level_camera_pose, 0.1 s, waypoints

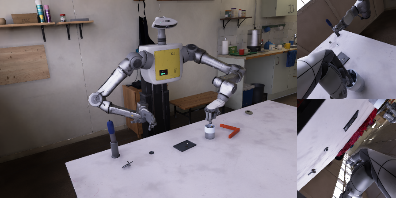R -77 539 1240, -46 1 -89, 88 10 -46, 104, tips 9 -10 133, 25 109 136, 6 112 135, -11 113 132. L 343 569 1291, 0 100 1, 95 0 31, 0, tips 23 -48 87, 19 -52 135, 7 -47 80, -11 -43 71. Base. Camera 1427, -2 29 96, 100 7 0
R481635560454501411588510454104t500500500i500500500m500500500r500500500 L586642573500600501595500531000t500500500i500500500m500500500r500500500 B500500500

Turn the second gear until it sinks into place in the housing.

R481635560453501412588510454104i500503499 L586643573500600501595500531001t500499501m500500499r500500499 B500501500
